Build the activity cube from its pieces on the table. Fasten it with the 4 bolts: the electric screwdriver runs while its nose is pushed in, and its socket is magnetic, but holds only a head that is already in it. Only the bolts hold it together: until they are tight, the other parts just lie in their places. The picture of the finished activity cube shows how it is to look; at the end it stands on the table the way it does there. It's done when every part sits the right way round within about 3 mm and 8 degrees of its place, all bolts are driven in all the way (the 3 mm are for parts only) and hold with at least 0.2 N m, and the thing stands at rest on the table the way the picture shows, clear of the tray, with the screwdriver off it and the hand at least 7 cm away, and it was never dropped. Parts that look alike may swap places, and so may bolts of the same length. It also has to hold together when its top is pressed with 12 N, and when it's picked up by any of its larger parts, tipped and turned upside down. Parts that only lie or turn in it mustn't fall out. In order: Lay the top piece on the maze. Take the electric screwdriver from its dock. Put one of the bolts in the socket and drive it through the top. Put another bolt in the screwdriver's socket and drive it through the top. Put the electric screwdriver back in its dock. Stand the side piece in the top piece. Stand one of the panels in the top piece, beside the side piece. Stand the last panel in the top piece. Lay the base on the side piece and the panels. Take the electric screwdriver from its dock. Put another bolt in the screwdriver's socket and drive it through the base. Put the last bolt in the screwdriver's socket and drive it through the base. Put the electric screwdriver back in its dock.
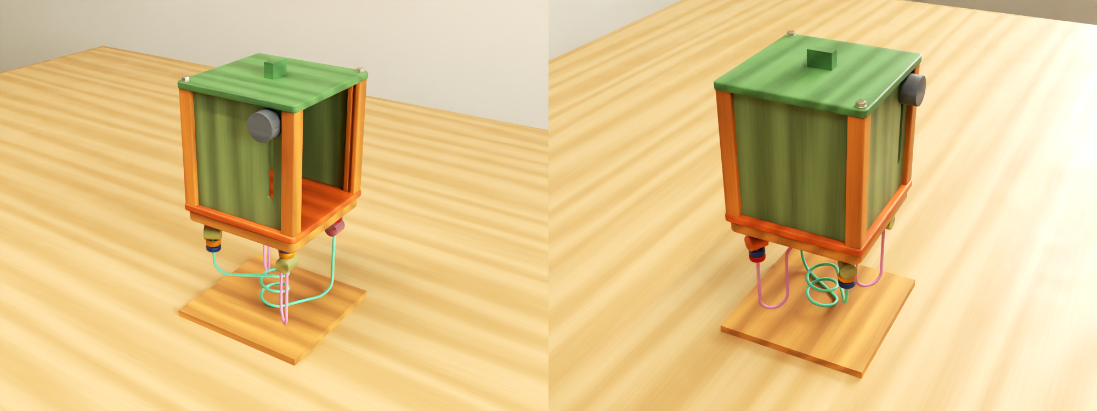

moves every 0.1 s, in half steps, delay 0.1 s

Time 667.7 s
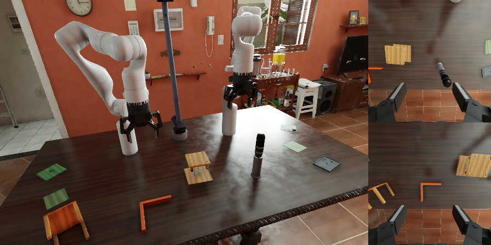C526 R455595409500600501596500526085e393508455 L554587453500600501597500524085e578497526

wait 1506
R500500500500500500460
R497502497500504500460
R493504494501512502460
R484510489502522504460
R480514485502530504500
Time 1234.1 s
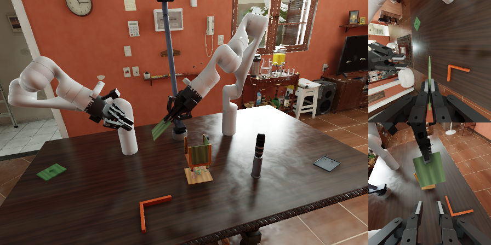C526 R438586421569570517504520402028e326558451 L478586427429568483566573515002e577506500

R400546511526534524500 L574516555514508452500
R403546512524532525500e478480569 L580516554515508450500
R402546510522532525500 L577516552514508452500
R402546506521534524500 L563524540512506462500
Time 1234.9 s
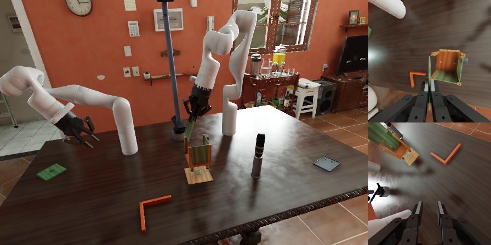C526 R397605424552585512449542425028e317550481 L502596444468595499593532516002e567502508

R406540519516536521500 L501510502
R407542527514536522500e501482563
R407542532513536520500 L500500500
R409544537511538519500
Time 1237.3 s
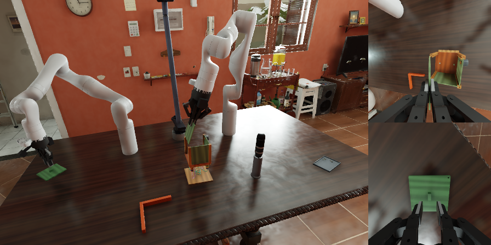C526 R312655462500600500415500553028e323543533 L501598444469595499594531516002e567502508

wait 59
L500504500500502500500
L499510498
L499514498
L500512500
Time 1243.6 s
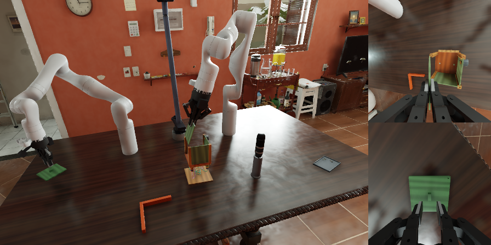C526 R312655462500600500415500553028e323543533 L501599444469595500594531516002e567502507

L501508502
L503506501
hold
L502502499501500497500
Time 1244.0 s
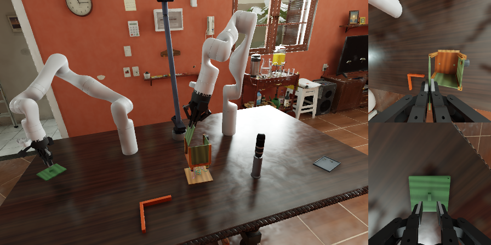C526 R312655462500600500415500553028e323543533 L501601444469595499594531515002e567503507

L497502499502500490500
L490500498504500483500
L486500497504498479500
L485502496504498479500
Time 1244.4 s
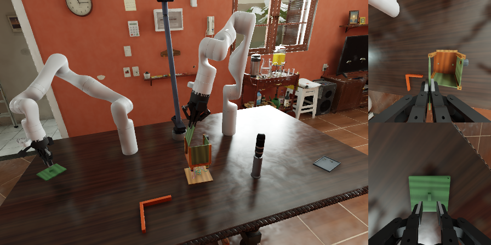C526 R312655462500600500415500553028e323543533 L501601444474597501595525516002e564504504

L486500497504498479500
L486500497504500479500
L488500498503500481500
L490500498503500486500
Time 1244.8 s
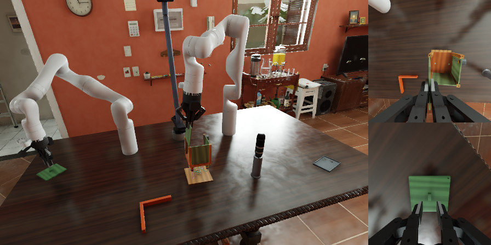C526 R312655462500600500415500553028e323543533 L498600443489599504598510517002e555507499

L494500496
L496500495
hold
hold
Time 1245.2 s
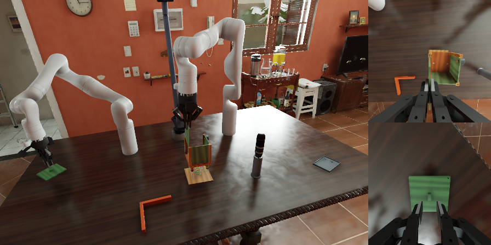C526 R312655462500600500415500553028e323543533 L496600443495600505598504517002e551509496

hold
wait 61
L502500499
L501500497499500503500
L502500499
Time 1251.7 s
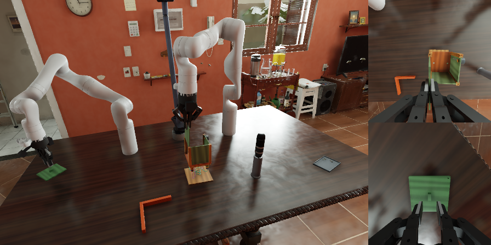C526 R312655462500600500415500553028e323543533 L496600442495600505598504517002e551509496

L502502499
L500502500500502500500
hold
L502502499500504500500
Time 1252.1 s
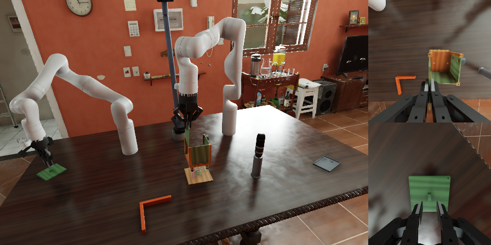C526 R312655462500600500415500553028e323543533 L496600442494600505599505516002e552509496

hold
L502502499498504501500
L500502500499504498500
L498502501498502496500
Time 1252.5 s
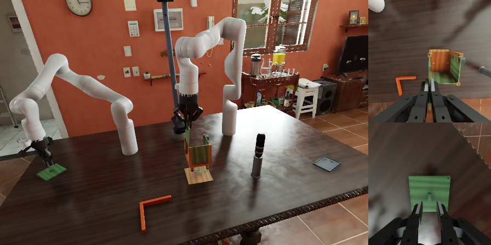C526 R312655462500600500415500553028e323543533 L497601442494600505599505514002e552509496

L496502502498500494500
L494500502497500493500
L494500502498498494500
L494500502496498495500
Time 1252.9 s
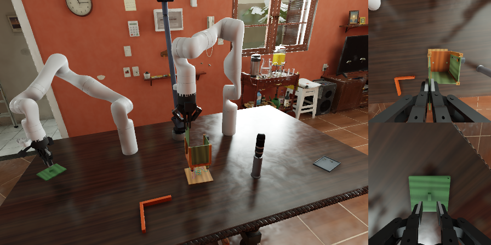C526 R312655462500600500415500553028e323543533 L496601443498600503599501514002e550509496

L495502504497498497500
L497500503497498499500
hold
hold
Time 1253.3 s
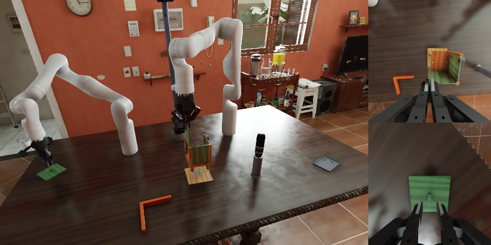C526 R312655462500600500415500553028e323543533 L495601443500600501599500515002e549509497

hold
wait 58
L500508500
L501520502
L501532502
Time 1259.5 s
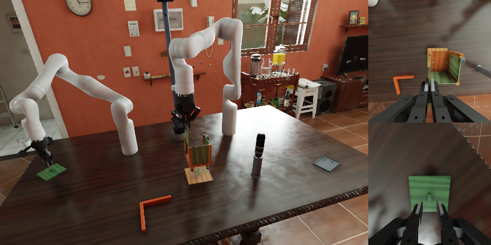C526 R312655462500600500415500553028e323543533 L495602443500600501599500515002e549509497

L500538500
L500540500
L499542503
L499540503
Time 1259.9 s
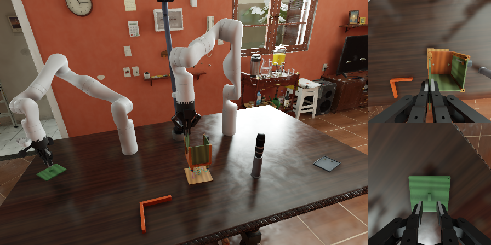C526 R312655462500600500415500553028e323543533 L495610443500600501599500516002e549510495

L500540500
L500538500503502501500
L500536500
L501530502
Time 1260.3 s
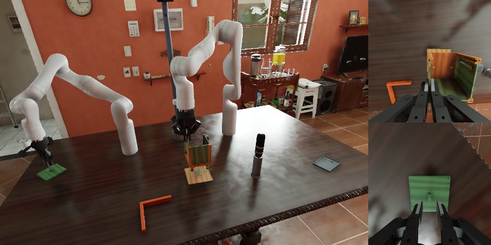C526 R312655462500600500415500553028e323543533 L495618443500600502599500515002e548512493

L501520502
L500514500
L502514499
L502510499
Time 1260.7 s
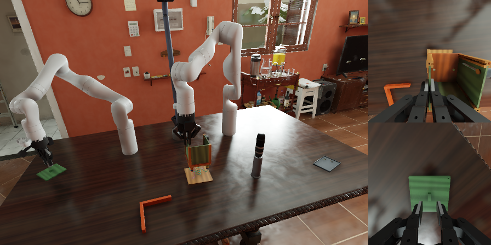C526 R312655462500600500415500553028e323543533 L495623443500600502599500515002e548513491

hold
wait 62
L500502500499500498514
hold
hold
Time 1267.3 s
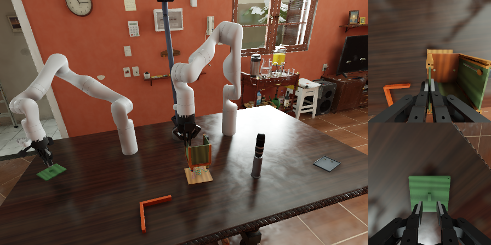C526 R312655462500600500415500553028e323543533 L495623443500600502599500515002e547513491

hold
L500496500
L500482500
L500466500
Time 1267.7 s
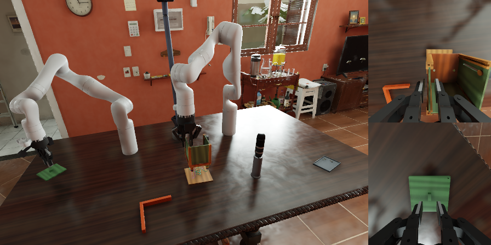C526 R312655462500600500415500553028e323543533 L495624444500600502599499515020e547513491

L501448497500498500500
L506442499500496500490
L532440503500486500500
L561448506500474500500
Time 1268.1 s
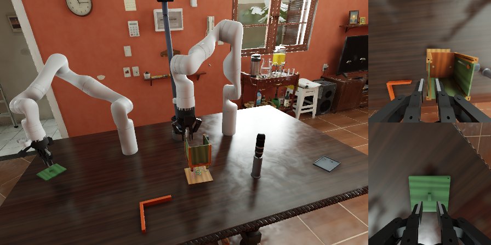C526 R312655462500600500415500553028e323543533 L496614443500600502599499516020e549511494

L588464507500462500500e539468549
L596476510500456500500
L605478511502452499500
L607474510502452499500
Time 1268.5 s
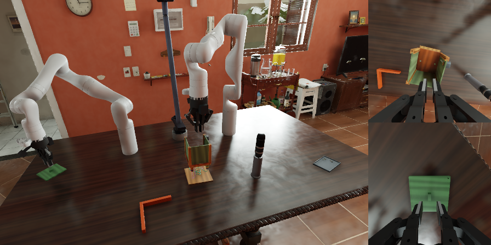C526 R312655462500600500415500553028e323543533 L511606445500600501592499539010e556504504

L605476511500452500500
L605480511500452500500
L607482510500452500500
L605484511502452499500
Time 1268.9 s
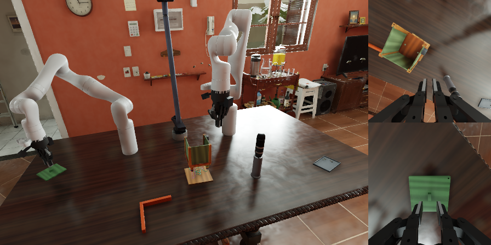C526 R312655462500600500415500553028e323543533 L533601447499600501572500569010e564500514

L605486511501452497500
L605488511501452497500
L607490510500452500500
L607494510500452500500
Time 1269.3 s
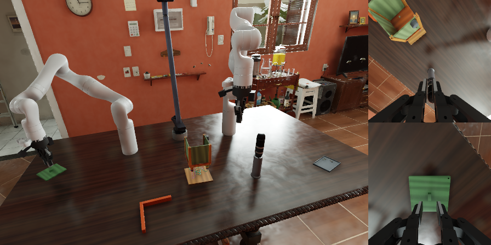C526 R312655462500600500415500553028e323543533 L555598448500600501544499590010e569497522

L608498512500452500500
L605500511500452500500
L605502511499450498500
L605504511501450497500
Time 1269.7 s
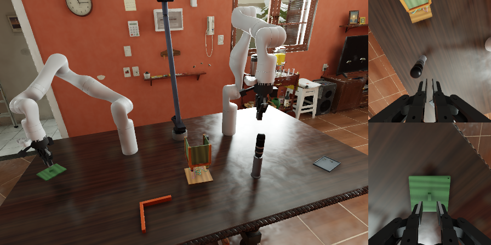C526 R312655462500600500415500553028e323543533 L577597450499600501510499599010e572497525

L608508512502452499500
L610510511500452500500
L608510512499452498500e515506480
L605512511499452498500
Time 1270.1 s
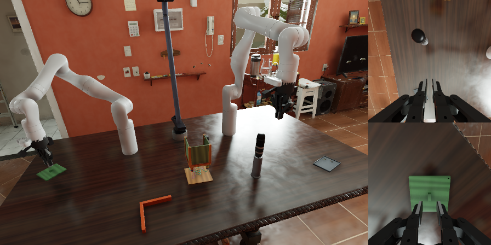C526 R312655462500600500415500553028e323543533 L600598452499600501474499597010e576498523

L602520510500454500500
L602526510500454500500
L600538509499456498500
L597546508499456498500
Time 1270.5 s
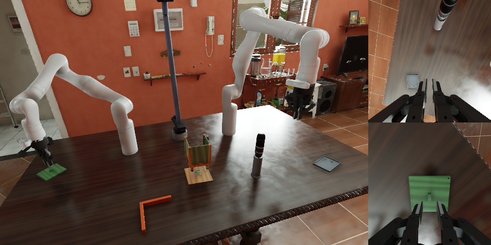C526 R312655462500600500415500553028e323543533 L621602453498600501443498582010e582500516

L589556509499458498500
L585564509499462498500
L580570509499464498500
L578576510500466500500
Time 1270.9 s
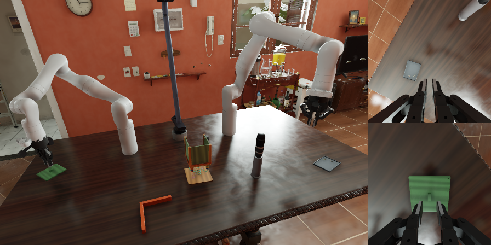C526 R312655462500600500415500553028e323543533 L641614454499600500421499561010e591505507

L576578508498468501500
L573580507497468499500
L570580506499468498500
L568580505499468498500e550552459
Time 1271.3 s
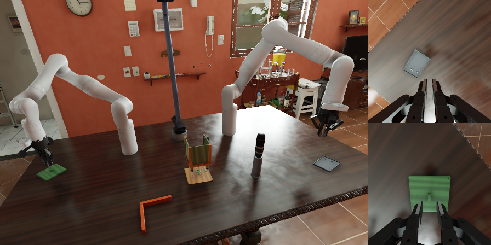C526 R312655462500600500415500553028e323543533 L658630456499600500408499540010e603514498

L570580506499468498500
L566580506499468498500
L558576508499474498500
L544570505497482499500
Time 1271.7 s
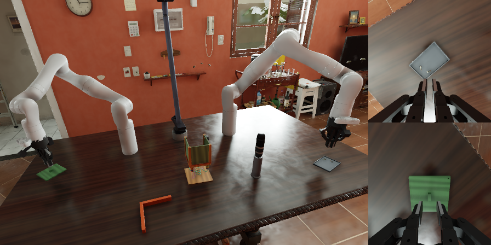C526 R312655462500600500415500553028e323543533 L673647457499600500401499517010e614526490

L524556500497490499500
L508542499
L498522496
hold
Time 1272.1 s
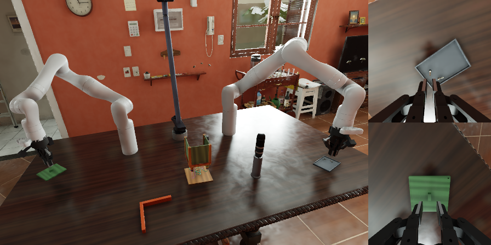C526 R312655462500600500415500553028e323543533 L679659457499600499400499508010e622534487

hold
hold
hold
L500500500
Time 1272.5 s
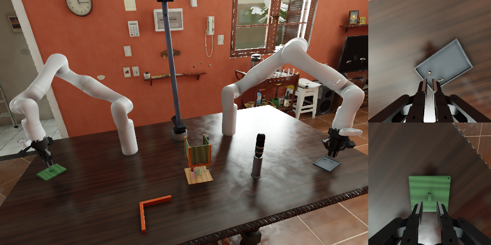C526 R312655462500600500415500553028e323543533 L679660457499600499400500508010e622534487

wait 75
R500504500
R499516498
R499530498499500503500
R501538497
R501536497
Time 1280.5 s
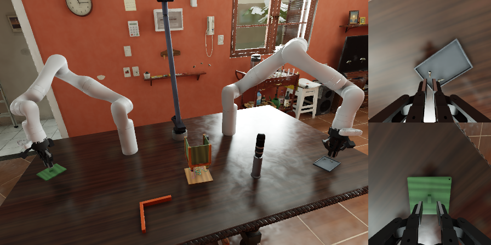C526 R312658461499600500415499553028e322544532 L679660457500600499400500508010e622534487

R501528497
R500518500
hold
hold
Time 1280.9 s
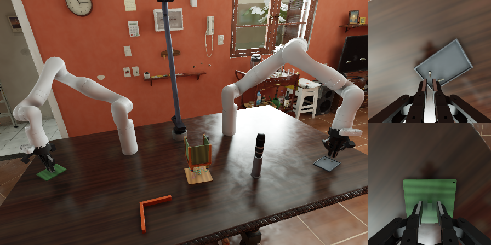C526 R312664461499600500415499553028e319547530 L679660457500600499400500508010e622534487

R498500501500500500472
hold
hold
hold
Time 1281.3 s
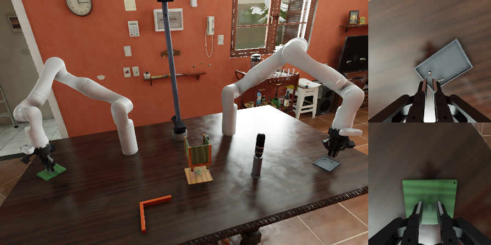C526 R312664461499600500415499553018e319547530 L679660457499600499400500508010e622534487

hold
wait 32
R500490500e502500504
R500474500
R502454499
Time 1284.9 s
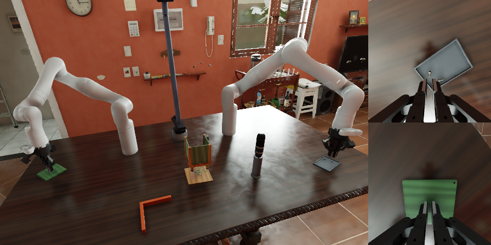C526 R312664461499600500415499553007e319547531 L679660457500600499400500508010e622534487

R507438495500498500500
R519430489500490500500e525462502
R537424480502482499500
R554426474502476499500e526462489
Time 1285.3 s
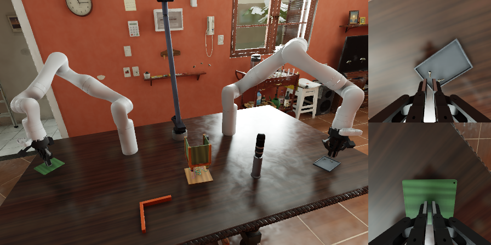C526 R314652460498600499413499550007e324540532 L679660457500600499400500508010e622534487

R563426468502472499500
R567428469501468497500
R573426466501468497500
R576428469501468497500e524468481
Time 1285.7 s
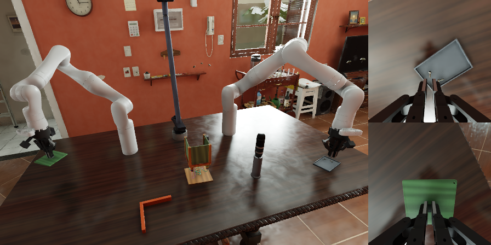C526 R326636454498600500405498532007e331531529 L679660457500600499400500508010e621534487

R578432468500468500500
R581438467500468500500
R586444462502468499500e516474461
R588452462501470497500
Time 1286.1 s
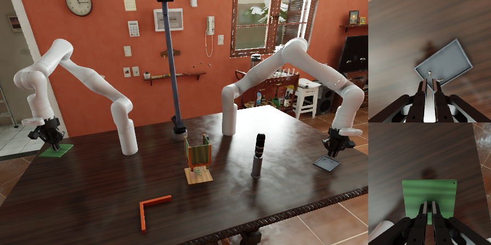C526 R343622448498600499400498510007e337523525 L679660457500600499400500508010e622534487

R592462460501470497500
R595470458501470497500
R598478460501472497500
R599484461499472498500e514484431
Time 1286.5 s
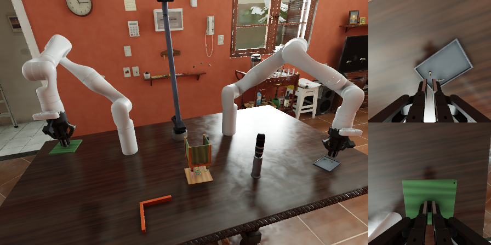C526 R362613440499600500401499487007e340518514 L679660457500600499400500508010e621534487

R601488461500472500500
R601490462500474500500
R600490463499474498500e525488422
R601490467499472498500
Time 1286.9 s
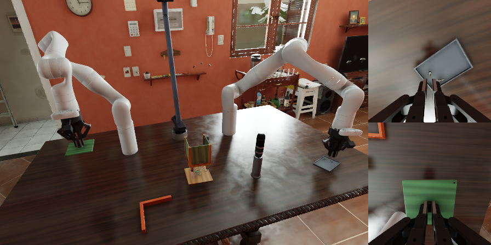C526 R383610431498600500405499468007e345514498 L679660457500600499400500508010e621534487

R601492471499472498500
R604496479500470500500e536494423
R607498490500470500500
R608498503500468500500
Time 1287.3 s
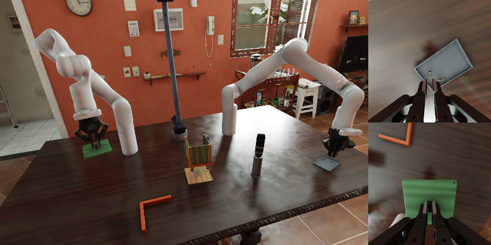C526 R404609426499600500414499449007e352512482 L679660457500600499400500508010e621534487

R607500510499468498500e546496441
R605502520501468497500
R604500529501468497500
R601500537499468498500e555494456
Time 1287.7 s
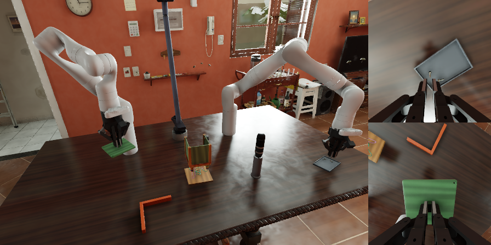C526 R427609428499600500428499431007e362511468 L679660457500600499400500508010e621534487

R599500542499470498500
R599502542502468499500
R602498539502466499500e572502449
R604496533499466498500
